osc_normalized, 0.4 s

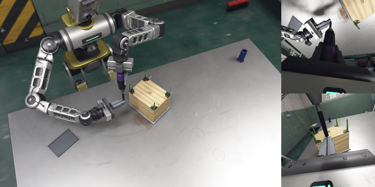R 462 -19 958, -1 100 -9, 100 1 0, 2. L 467 -14 1139, 25 -19 -95, 62 78 1, 34. Base. Camera 1176 -326 2148, -49 29 -82, 52 85 -1

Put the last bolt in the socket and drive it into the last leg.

[-0.002, 0.008, 0.038, 0.090, -0.004, 0.000, 0.91, 0.000, 0.000, 0.000, 0.000, 0.000, 0.000, 0.57, 0.000, 0.000, 0.000]
